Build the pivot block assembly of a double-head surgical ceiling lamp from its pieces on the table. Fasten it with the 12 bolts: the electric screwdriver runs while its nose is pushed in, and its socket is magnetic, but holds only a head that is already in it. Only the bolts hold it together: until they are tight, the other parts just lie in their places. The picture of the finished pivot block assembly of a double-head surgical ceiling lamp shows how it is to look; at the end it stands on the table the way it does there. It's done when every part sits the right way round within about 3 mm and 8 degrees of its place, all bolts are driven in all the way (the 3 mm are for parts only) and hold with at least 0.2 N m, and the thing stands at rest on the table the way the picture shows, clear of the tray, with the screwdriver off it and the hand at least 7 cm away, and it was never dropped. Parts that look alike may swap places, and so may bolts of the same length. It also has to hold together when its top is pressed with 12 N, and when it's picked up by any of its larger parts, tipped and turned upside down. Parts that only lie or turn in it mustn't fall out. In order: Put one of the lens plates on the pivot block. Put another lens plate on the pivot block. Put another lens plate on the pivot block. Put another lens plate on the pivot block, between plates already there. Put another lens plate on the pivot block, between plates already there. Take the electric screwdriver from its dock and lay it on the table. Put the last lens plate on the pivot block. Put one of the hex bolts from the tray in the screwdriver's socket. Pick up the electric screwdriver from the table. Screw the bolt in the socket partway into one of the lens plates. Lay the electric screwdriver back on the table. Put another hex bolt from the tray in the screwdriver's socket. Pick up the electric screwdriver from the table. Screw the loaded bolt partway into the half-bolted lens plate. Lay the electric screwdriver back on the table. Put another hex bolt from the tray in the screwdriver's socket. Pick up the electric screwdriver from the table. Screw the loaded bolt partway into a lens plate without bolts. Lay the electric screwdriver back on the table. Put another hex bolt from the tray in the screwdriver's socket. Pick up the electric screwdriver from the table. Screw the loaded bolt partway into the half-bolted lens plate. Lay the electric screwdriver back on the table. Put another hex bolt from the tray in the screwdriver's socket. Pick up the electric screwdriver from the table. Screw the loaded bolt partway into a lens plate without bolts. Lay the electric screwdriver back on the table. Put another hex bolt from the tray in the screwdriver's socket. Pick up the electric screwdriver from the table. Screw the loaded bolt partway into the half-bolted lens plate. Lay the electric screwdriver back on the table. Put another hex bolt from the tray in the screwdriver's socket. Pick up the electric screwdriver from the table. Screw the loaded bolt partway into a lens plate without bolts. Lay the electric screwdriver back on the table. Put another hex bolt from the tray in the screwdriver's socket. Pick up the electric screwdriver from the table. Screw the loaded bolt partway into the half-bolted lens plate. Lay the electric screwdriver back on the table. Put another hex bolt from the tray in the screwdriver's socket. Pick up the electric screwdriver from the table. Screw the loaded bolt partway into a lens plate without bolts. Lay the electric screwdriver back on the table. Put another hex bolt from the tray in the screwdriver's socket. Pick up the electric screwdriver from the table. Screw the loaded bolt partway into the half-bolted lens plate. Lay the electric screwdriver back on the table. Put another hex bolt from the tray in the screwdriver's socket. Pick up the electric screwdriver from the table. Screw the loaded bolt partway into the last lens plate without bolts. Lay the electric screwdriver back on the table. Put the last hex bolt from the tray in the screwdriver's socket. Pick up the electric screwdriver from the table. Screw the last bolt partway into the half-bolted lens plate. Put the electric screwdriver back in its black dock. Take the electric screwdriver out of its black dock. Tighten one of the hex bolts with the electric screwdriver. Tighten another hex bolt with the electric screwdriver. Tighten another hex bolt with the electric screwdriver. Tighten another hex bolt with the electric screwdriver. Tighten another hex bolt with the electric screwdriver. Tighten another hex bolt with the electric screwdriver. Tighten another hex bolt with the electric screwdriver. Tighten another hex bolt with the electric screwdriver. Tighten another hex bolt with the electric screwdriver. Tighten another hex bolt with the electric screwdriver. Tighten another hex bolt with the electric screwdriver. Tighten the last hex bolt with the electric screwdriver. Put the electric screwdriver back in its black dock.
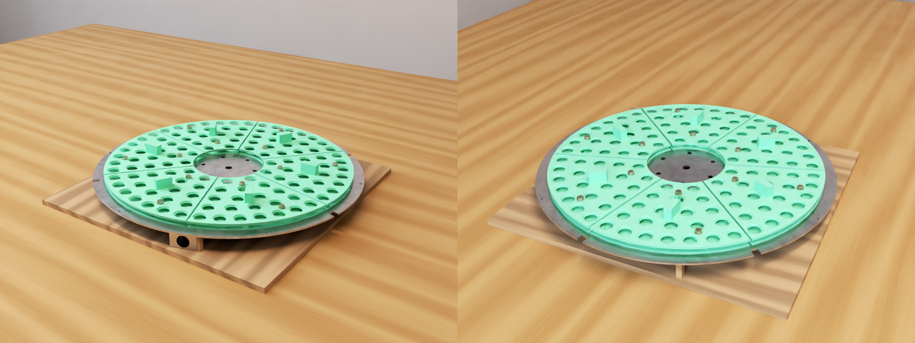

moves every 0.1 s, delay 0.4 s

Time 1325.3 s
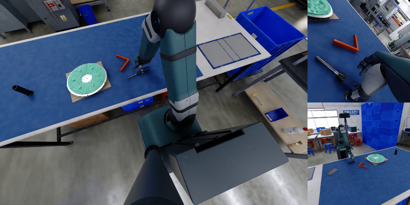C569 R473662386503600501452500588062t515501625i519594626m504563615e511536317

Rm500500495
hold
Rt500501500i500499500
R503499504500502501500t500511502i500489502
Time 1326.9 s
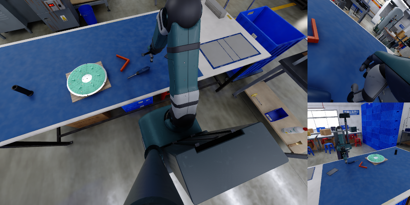C569 R495661414493600502487497599022t516520607i517571608m506543574e518542328

R550500529502514504500t500497499i501495498
R550500527502513503500t500504497i501490495m500500497
R551500527502513503500t501511494i502486492
R550502525502512503500i502489494m500500497
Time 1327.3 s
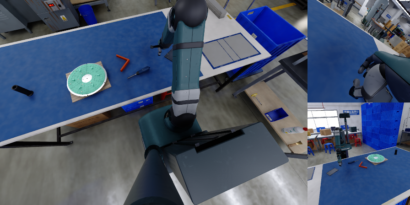C569 R514662428489599506507495600008t517530606i518563608m506543574e525546335

R547505522503511503500t500499501i498508504m500500502
R538511516502509502500t500494504i498511506
R526519511501506501500
R514520506m500501502
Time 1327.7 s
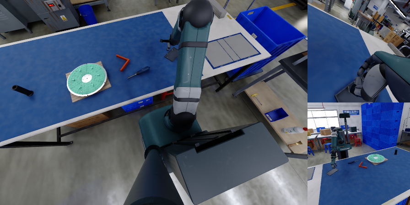C569 R534662440485598511527494596000t518536603i520552602m506543571e533551340

R505517502501501500500t500499501
R501510500
hold
R501500500
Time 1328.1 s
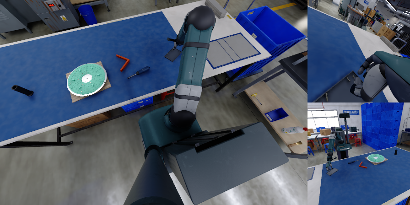C569 R547667446484598514538493592004t518533606i518561608m506543573e539558346

hold
hold
hold
hold
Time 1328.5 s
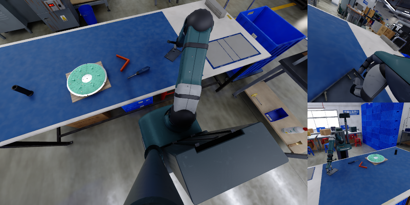C569 R548671446484598515538492592006t518532606i518562608m506544574e540561348

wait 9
R498501501i500499500
R494505505500499500500
R492509507500498500500
R492512508
R493512506t500501500
R495511503500499500500
R498509501
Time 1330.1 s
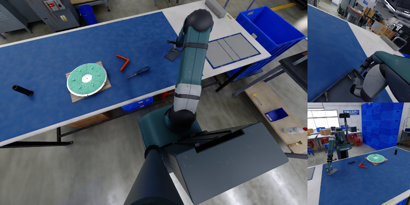C569 R547672447484597515537492592005t518532606i518561608m506544574e540562349

R500507500
R500504499
R500503499
hold
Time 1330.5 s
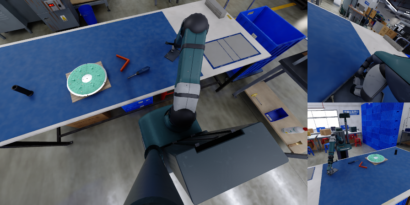C569 R544677450483598514536492593005t518533606i518561608m506544574e539566351

hold
Rt500499500
Ri499501501
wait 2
Rt500501500i500500501
Rt500502499i500499500m500500499
R500503499t500504498i500497499m500500497
hold
R500503499m500500497
R500500500500500500500i500498500m500500497
Rt500501501m500500497
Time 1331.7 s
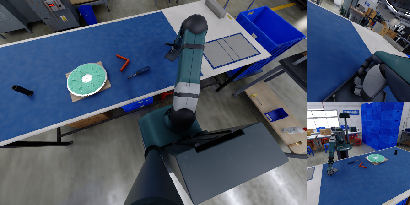C569 R544678450484597515536492593003t518534606i518561607m506544574e539567352

Ri500498500m500500497
Rt500502500i500498500m500500497
Rm500500497
Rt500498502i500502502m500500503
